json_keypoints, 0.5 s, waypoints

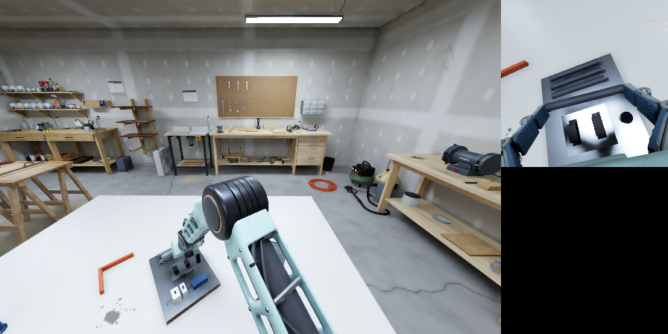R 569 449 80, 45 42 -79, 59 -80 -9, 134. Base. Camera 13 135 718, 93 0 -37, 0 -100 0
{"arm": {"points": [515.2, 398.8, 174.5, 523.7, 510.8, 86.8, 614.8, 387.6, 73.2]}, "base": [0.0, 0.0, 0.000]}

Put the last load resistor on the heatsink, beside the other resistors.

{"arm": {"points": [517.3, 425.5, 145.7, 530.0, 531.3, 54.3, 621.4, 417.6, 51.9]}, "base": [0.1, -0.1, 0.000]}
